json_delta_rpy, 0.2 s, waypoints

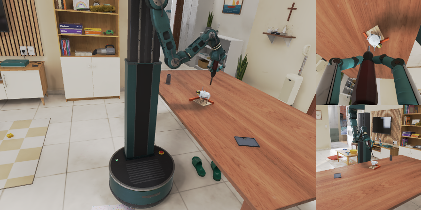R 85 438 284, -32 21 -92, -71 -70 8, 25, tips 0 -22 149, 17 10 149, -18 10 149. Base. Camera 1193 -375 627, -84 33 -44, 33 94 8

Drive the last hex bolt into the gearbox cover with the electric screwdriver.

{"arm": {"position": {"x": 2.6, "y": -0.4, "z": 1.1}, "rotation": {"roll": 0.1, "pitch": 0.2, "yaw": 0.0}, "grip": 0.07, "thumb": {"thumb_x": -1.0, "thumb_y": 29.0, "thumb_z": -17.1}, "index": {"index_x": -17.0, "index_y": -25.0, "index_z": -15.9}, "middle": {"middle_x": 21.0, "middle_y": -25.0, "middle_z": -18.1}}, "base": {"forward": 50.7, "left": 0.0, "turn_left": 0.0}}
